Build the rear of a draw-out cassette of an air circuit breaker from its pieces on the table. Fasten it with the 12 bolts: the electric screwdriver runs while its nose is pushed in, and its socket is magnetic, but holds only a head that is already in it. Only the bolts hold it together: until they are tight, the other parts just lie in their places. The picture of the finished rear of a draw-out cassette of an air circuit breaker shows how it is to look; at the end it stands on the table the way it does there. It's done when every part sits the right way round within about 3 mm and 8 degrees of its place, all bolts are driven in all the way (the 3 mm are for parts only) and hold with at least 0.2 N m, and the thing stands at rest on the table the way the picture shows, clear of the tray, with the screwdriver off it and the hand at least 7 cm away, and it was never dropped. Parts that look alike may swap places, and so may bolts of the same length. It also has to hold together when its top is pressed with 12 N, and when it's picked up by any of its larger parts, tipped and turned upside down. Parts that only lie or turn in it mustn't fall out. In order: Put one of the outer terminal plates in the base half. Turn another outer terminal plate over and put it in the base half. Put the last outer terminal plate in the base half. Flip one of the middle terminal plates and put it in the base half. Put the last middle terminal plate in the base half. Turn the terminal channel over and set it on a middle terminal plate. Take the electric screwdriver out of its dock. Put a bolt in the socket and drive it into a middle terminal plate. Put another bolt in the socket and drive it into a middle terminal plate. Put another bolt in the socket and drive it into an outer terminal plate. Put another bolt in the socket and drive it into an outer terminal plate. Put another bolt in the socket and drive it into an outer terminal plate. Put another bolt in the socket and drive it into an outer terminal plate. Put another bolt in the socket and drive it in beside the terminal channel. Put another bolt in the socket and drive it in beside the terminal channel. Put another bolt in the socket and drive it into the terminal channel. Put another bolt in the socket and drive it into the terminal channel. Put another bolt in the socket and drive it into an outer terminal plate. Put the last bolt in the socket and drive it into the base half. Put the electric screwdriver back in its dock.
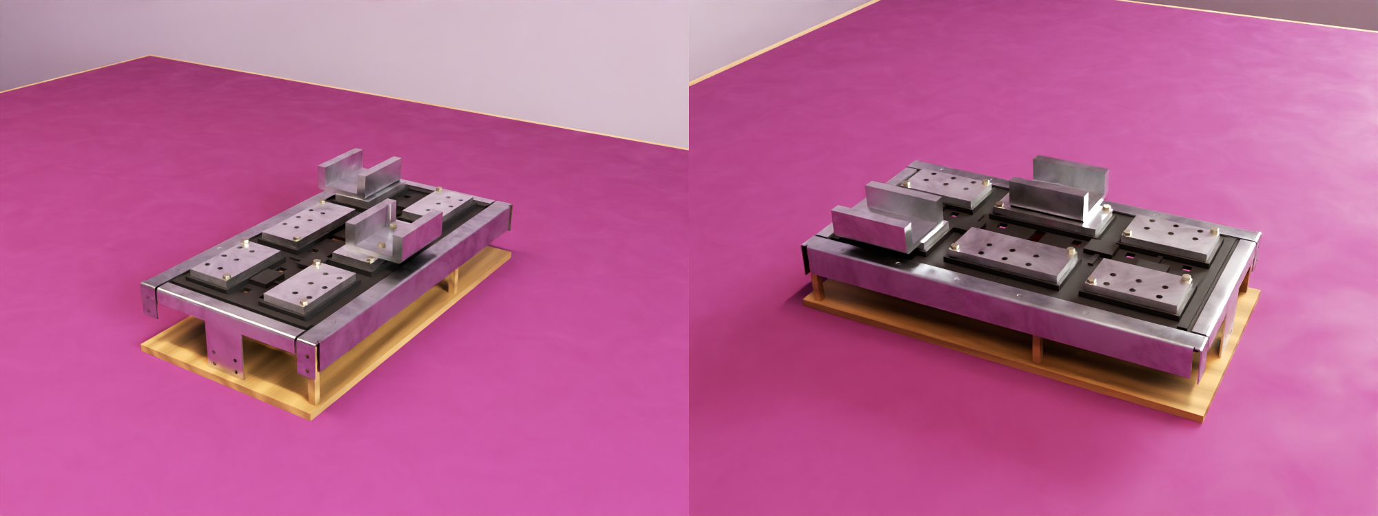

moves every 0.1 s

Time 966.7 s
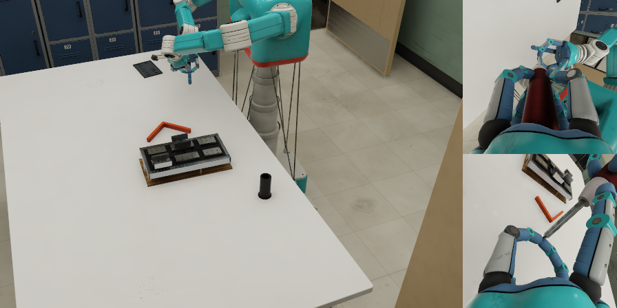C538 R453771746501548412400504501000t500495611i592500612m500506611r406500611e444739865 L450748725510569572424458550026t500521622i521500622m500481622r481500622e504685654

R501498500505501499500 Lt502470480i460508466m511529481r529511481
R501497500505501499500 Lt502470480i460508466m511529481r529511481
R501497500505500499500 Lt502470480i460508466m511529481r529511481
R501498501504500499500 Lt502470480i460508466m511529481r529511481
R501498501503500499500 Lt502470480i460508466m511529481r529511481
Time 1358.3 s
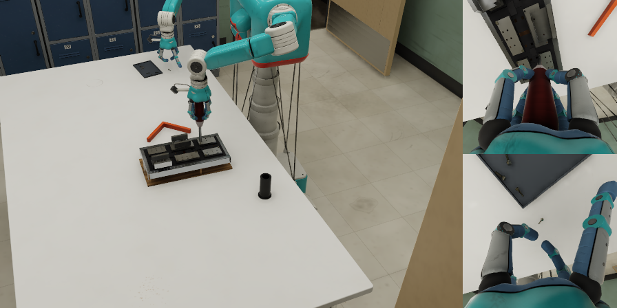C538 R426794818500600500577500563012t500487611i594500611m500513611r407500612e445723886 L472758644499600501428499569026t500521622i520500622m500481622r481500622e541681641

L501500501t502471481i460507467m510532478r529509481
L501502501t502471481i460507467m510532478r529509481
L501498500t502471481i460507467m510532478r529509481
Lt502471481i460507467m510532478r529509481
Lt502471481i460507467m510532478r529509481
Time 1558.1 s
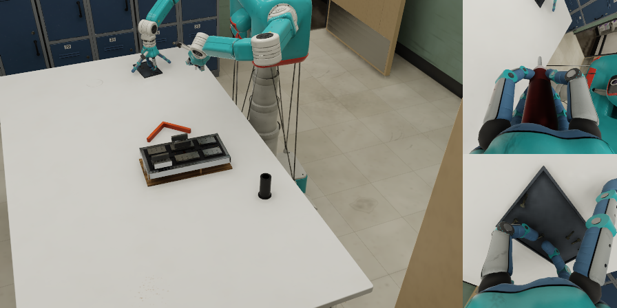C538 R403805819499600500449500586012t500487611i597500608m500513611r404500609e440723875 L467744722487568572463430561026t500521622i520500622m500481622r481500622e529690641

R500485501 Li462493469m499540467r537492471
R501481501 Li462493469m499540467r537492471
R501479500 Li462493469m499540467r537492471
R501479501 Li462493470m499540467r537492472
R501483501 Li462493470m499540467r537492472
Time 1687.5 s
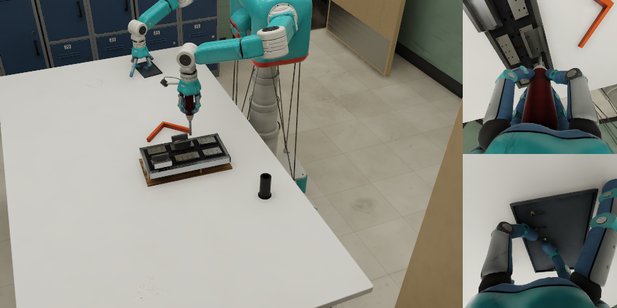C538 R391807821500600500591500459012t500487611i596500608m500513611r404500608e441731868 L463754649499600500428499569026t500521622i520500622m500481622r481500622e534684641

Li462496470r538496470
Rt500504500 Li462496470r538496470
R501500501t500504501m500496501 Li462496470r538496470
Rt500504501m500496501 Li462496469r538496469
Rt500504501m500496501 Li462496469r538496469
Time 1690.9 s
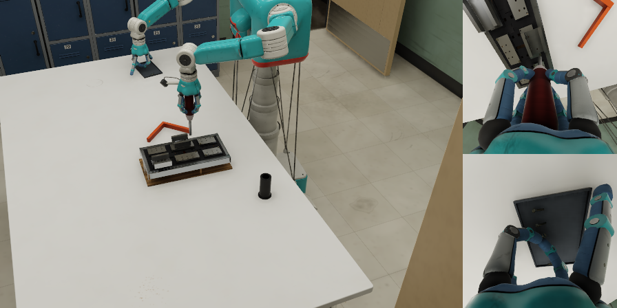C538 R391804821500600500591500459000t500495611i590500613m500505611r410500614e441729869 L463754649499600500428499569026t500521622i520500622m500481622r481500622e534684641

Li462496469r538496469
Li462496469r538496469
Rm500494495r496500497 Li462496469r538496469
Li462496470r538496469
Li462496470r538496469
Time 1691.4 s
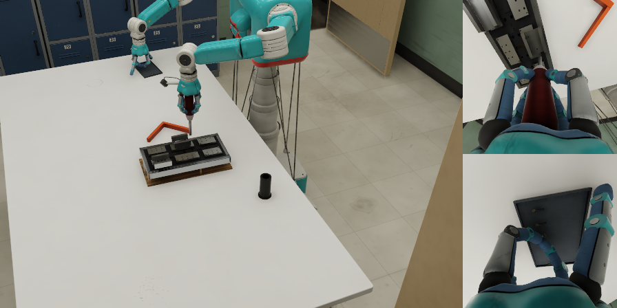C538 R391804821500600500591500459000t500495611i590500613m500505611r408500613e441729869 L463754649499600500428499569026t500521622i520500622m500481622r481500622e534684641

Li462496469r538496469
Li462496469r538496469
Li462496469r538496469
Li462496469r538496469
Li462496469r538496469
Li462496469r538496469
Li462496469r538496469
Li462496469r538496469
Li462496469r538496469
Li462496469r538496469
Li462496469r538496469
Li462496469r538496469
Li462496469r538496469
Li462496469r538496469
Li462496469m500539467r538496469
Li462496469r538496469
Lt500472483i462496470r538496469
Li462496470m500539468r538496469
Li462496470r538496469
Li462496469m500539467r538496469
Li462496470m500540467r538496469
Li462496469r538496469
Li462496469m500539467r538496469
Li462496469r538496469
Li462496469r538496469
Li462496470r538496469
Li462496470r538496469
Li462496469r538496469
Li462496469r538496469
Rt500503498 Li462496469r538496469
Li462496470r538496469
Li462496470r538496469
Li462496470r538496469
Li462496469r538496469
Li462496469r538496469
Li462496470r538496469
Lt500472482i462496470r538496469
Li462496470r538496469
Li462496469r538496469
Li462496469r538496469
Li462496470r538496469
Li462496470r538496469
R501497500 Li462496470r538496469
R501494500 Li462496469r538496469
R500491501i499500501r501500500 Li462496469r538496469
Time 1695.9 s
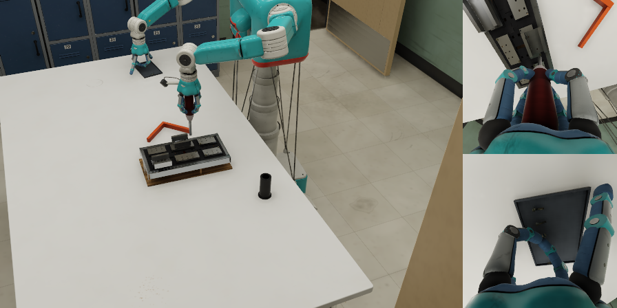C538 R391803821500600500591500459000t500495611i590500613m500505611r407500611e441729869 L463754649499600500428499569026t500521622i520500622m500481622r481500622e534684641

R501490501i498500501r501500501 Li462496470r538496469
R501492501r502500501 Li462496470r538496469
R501495501i498500501m500493494r504500503 Li462496470r538496469
R501497500i496500502 Li462496469r538496469
Ri495500503r506500504 Li462496469r538496469
Rr506500504 Li462496470r538496469
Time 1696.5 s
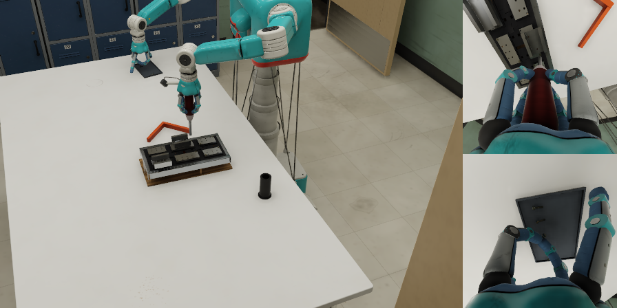C538 R391801821500600500591500459000t500495611i585500616m500505611r412500615e441727870 L463754649499600500428499569026t500521622i520500622m500481622r481500622e534684641

Rt500502499i497500502m500494495 Li462496470r538496469
Ri497500502r504500502 Li462496470r538496469
Li462496470r538496469
Ri499500501 Li462496470r538496469
Li462496470r538496469
Ri501500500r499500500 Li462496470r538496469
Li462496470r538496469
R502497500500499501500i501500499 L501495501i462496470r538496469
R503495498499497501500i501500499 L501492501i462496470r538496469
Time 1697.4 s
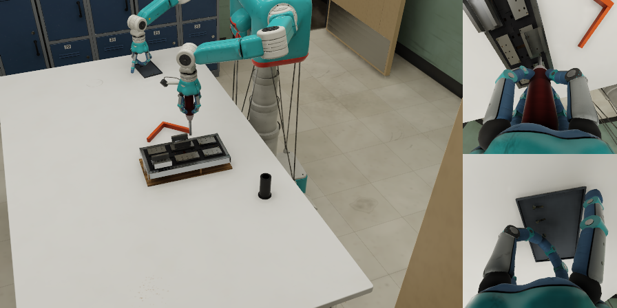C538 R391801821500600500592500460000t500495611i583500618m500505611r417500618e441727871 L463754649499600500428499569026t500521622i520500622m500481622r481500622e534684641

R504493497498494500500r500500499 L501488503i462496470r538496469
R506491494497490500500 L501484505501501500500i462496470r538496469
R509488492496487501500r499500499 L500483511504503501500i462496470r538496469
R510486490495485501500 L499484520507505501500i462496470r538496469
R511486489494483501500 L497488529509507501500i462496470r538496469e496496502
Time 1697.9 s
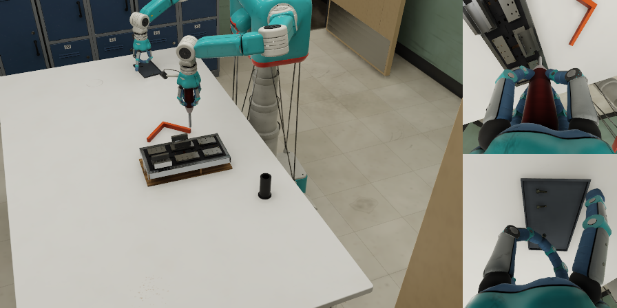C538 R395796817499600494598499479000t500495611i584500618m500505611r417500617e441726874 L462747654498600506431494572026t500521622i520500622m500481622r481500622e535683641

R511487489494483502500 L495494536512509501500i462496470r538496469
R511488490495483502500 L495497541513509502500i462496470r538496469
R512487489495483502500 L496498542514509503500i462496470r538496469
R511487489494483503500 L496498542514510504500i462496470r538496469
R511489489494483503500 L495497542514510504500i462496470r538496469
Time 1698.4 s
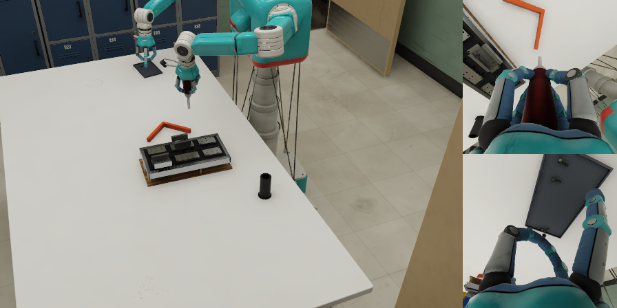C538 R400790810499599483599503512000t500495611i584500618m500505611r416500617e442724878 L460747676497595530445473579026t500521622i520500622m500481622r481500622e531684642

R511490489495483503500 L496498542514510504500i462496470r538496469
R511490489495483503500 L497498542514509505500i462496470r538496469
R511489489494484504500 L497498542513509506500i462496469r538496469e490507501
R511490489494484504500 L497497542513509506500i462496469r538496469
R511490488495483505500 L497497542514508506500i462496470r538496469
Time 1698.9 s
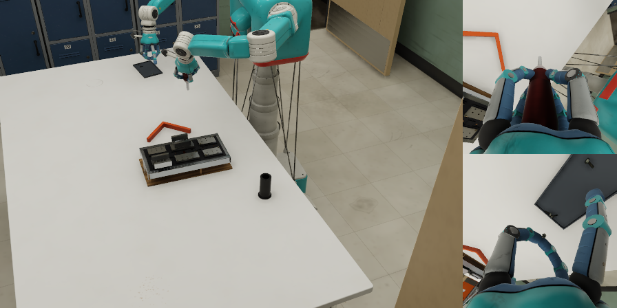C538 R406785804499596473590513541000t500495611i584500618m500505611r416500617e443723880 L457746700496584554463449577026t500521622i520500622m500481622r481500622e525689642

R512492488495483505500 L497499541514508506500i462496470r538496469
R511491488494484506500 L497499538513507507500i462496470r538496469
R512492489494484506500 L498501536511506506500i462496469r538496469e488513504
R512493489495484506500 L498502529508504505500i462496469r538496469
R511493488495484506500 L498503521505503503500i462496469r538496469
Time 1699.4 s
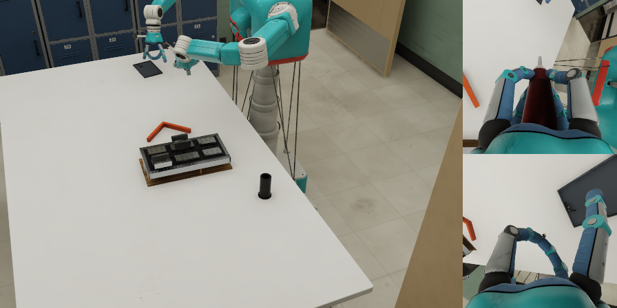C538 R411782797499593463571527565000t500495611i584500618m500505611r416500617e444723882 L455748720496570571478430568026t500521622i520500622m500481622r481500622e518697644

R511494488495484506500 L499502513503502502500i462496470m500539468r538496469
R511494489494485507500 L500500507i462496470r538496469
R512493489494485508500 L501499503i462496469r538496469
R511493489495485508500 Li462496469r538496469
R511494489495485508500 Li462496469r538496469
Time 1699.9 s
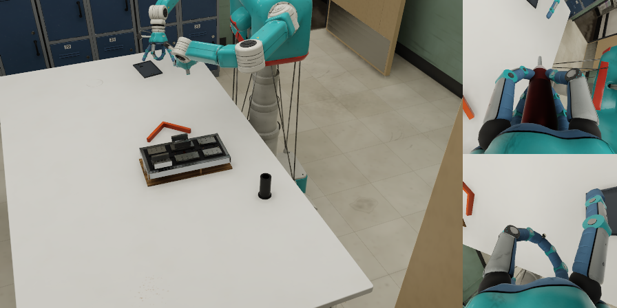C538 R417779790498589454545542579000t500495611i584500618m500505611r416500617e444724882 L455749724496568573481428566026t500521622i520500622m500481622r481500622e516699645

R511494488494485508500 Li462496469r538496469
R511494488494485508500 Li462496469r538496469
R511494488495485509500 Li462496469r538496469
R511495488495486510500 Li462496469r538496469
R511495489495486510500 Li462496470r538496469
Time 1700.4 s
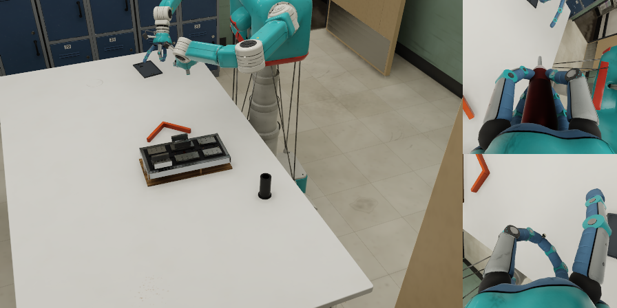C538 R422777783498583445513555582000t500495611i584500618m500505611r416500617e445726882 L455749724496568573481428566026t500521622i520500622m500481622r481500622e516699645

R511496489494486510500 Li462496470r538496469
R511496489494486510500 Li462496469r538496469
R512496489495486510500 Li462496469r538496469
R511496489495487510500 Li462496469r538496469
R511496489495487511500 Li462496470r538496469
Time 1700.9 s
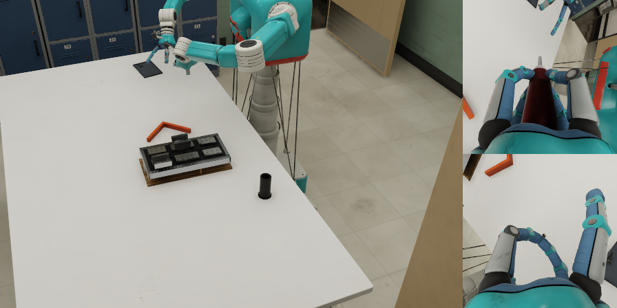C538 R428776777499577436481562576000t500495611i584500618m500505611r416500617e445728881 L455749724496568573481428566026t500521622i520500622m500481622r481500622e516699645

R512496490495487512500 Li462496470r538496469
R512496489494487512500 Li462496469r538496469
R511496489494487511500 Li462496469r538496469
R511497488495488512500 Li462496469r538496469
R512498488495488512500 Li462496470r538496469
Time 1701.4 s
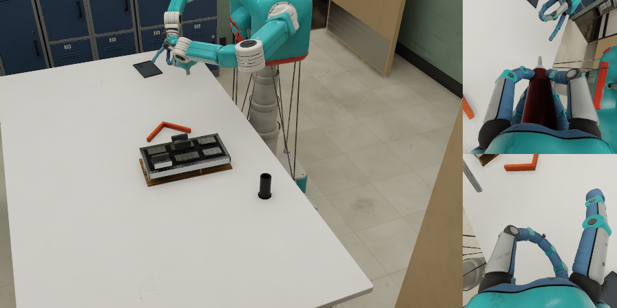C538 R434774770498570429450561561000t500495611i584500618m500505611r416500617e446730880 L455749724496568573481428566026t500521622i520500622m500481622r481500622e516699645

R512498489494488512500 Li462496470r538496469
R511498489494489513500 Li462496469r538496469
R511498489495489514500 Li462496469r538496469
R511498489495489513500 Li462496469r538496469
R511498489495489513500 Li462496470r538496469
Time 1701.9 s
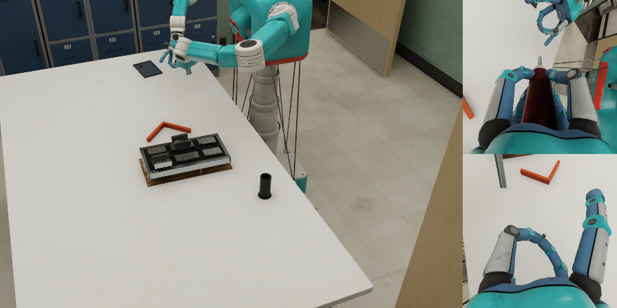C538 R440774763499562422425551542000t500495611i584500618m500505611r416500617e446733877 L455749724496568573481428566026t500521622i520500622m500481622r481500622e516699645

R511499489495490514500 Li462496470r538496469
R511498488494490514500 Li462496469m500539467r538496469
R511498489494490514500e497504494 Li462496469r538496469
R511498489495491514500t500501500 Li462496469r538496469
R511498488495491515500 Li462496469r538496469
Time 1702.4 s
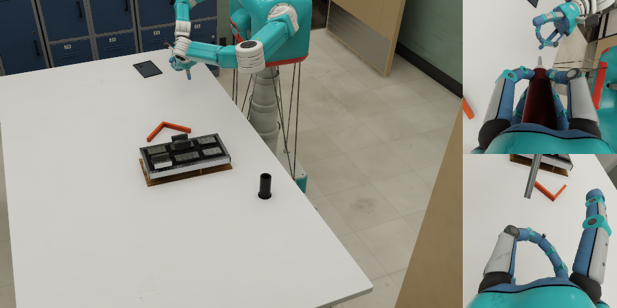C538 R445774757498554416407531522000t500495611i584500618m500505611r416500617e446736874 L455749724496568573481428566026t500521622i520500622m500481622r481500622e516700645

R512497488495491515500 Li462496470r538496469
R512499489495491515500 Li462496469r538496469
R510499490495492514500 Li462496469r538496469
R509499491495493512500 Li462496469r538496469
R507498493496495509500 Li462496469r538496469
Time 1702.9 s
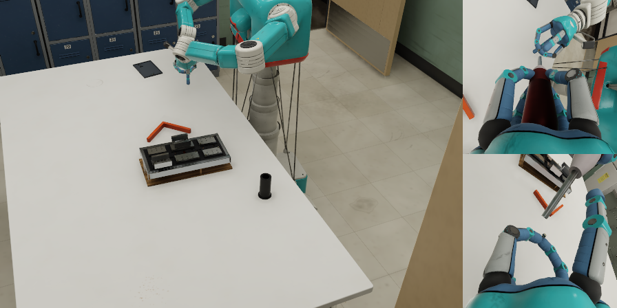C538 R451774751499545411400506504000t500495611i584500618m500505611r416500617e447741870 L455749724496568573481428566026t500521622i520500622m500481622r481500622e516700645

R505498496498497506500 Li462496469r538496469
R503498498499498503500 Li462496469r538496469
Li462496469r538496469
Li462496469r538496469
Li462496469r538496469
Li462496469r538496469
Li462496469r538496469
Li462496469r538496469
Li462496469r538496469
Li462496469r538496469
Li462496469r538496469
Li462496469r538496469
Li462496469r538496469
Li462496469r538496469
Li462496469r538496469
Li462496469r538496469
Li462496469r538496469
Li462496469r538496469
Li462496469r538496469
Li462496469r538496469
Li462496469r538496469
Li462496469r538496469
Li462496469r538496469
Li462496469r538496469
Li462496469r538496469
Li462496469r538496469
Li462496469r538496469
Li462496469r538496469
Li462496469r538496469
Li462496469r538496469
Li462496469r538496469
Li462496469r538496469
Li462496469r538496469
Li462496469r538496469
Li462496469r538496469
Li462496469r538496469
Li462496469r538496469
Li462496469r538496469
Li462496469r538496469
Li462496469r538496469
Li462496469r538496469
Li462496469r538496469
Li462496469r538496469
Li462496469r538496469
Li462496469r538496469
Li462496469r538496469
Li462496469r538496469
Li462496469r538496469
Li462496469r538496469
Li462496469r538496469
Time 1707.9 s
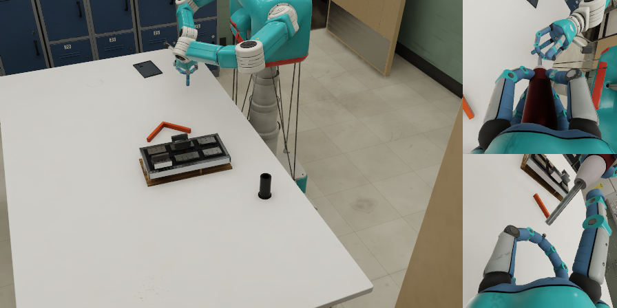C538 R452774749499543410400501501000t500495611i584500618m500505611r416500617e447741869 L455749724496568573481428566026t500521622i520500622m500481622r481500622e516700645

Li462496469r538496469
Li462496469r538496469
Li462496469m501539467r538496469
Li462496470m501539467r538496469
Li462496469m501539467r538496469
Li462496469m501539467r538496469
Li462496469m501539467r538496469
Li462496469m501539467r538496469
Li462496470m501539467r538496469
Li462496470m501539467r538496469
Li462496469m501539467r538496469
Li461496469m501539467r538496469
Li462496469m501539467r538496469
Li462496469m501539467r538496469
Li462496469m501539467r538496469
Li462496470m501539467r538496469
Li462496470m501539467r538496469
Li462496469m501539467r538496469
Li461496469m501539467r538496469
Li462496469m501539467r538496469
Li462496469m501539467r538496469
Li462496470m501539467r538496469
Li462496470m501539467r538496469
Li462496469m501539467r538496469
Li461496469m501539467r538496469
Li462496469m501539467r538496469
Li462496470m501539467r538496469
Li462496470m501539467r538496469
Li462496469m501539467r538496469
Li461496469m501539467r538496469
Li462496469m501539467r538496469
Li462496470m501539467r538496469
Li462496470m501539467r538496469
Li461496469m501539467r538496469
Li461496469m501539467r538496469
R501497500m500495496r499500500 Li462496469m501539467r538496469
R502496498i502500499m500496497r498500499 Li462496470m501539467r538496469
R504495497i503500498m500497497r497500498 Li462496470m501539467r538496469
R504495497i504500497r497500498 Li461496470m501539467r538496469
R503496498500499499500i504500497m500497498r496500498 Li461496469m501539467r538496469
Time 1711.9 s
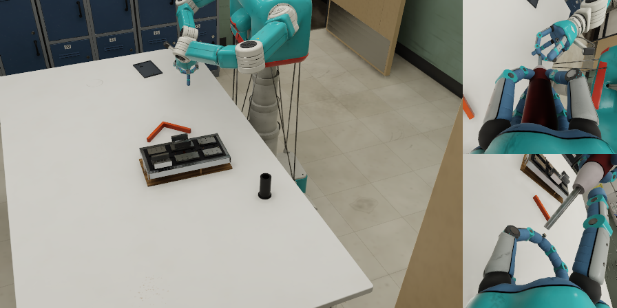C538 R453773748500543410400501501000t500495611i586500616m500505611r414500616e447742868 L455749724496568573481428566026t500521622i520500622m500481622r481500622e516700645

R502495497r497500498 Li461496469m501539467r538496469
R502496497i503500498m500497498r497500498 Li461497469m501539467r538496469
R502496498i503500498r498500498 Li461497469m501539467r538496469
Rm500498498 Li461497469m501539467r538496469
R501496499 Li461497469m501539467r538496469
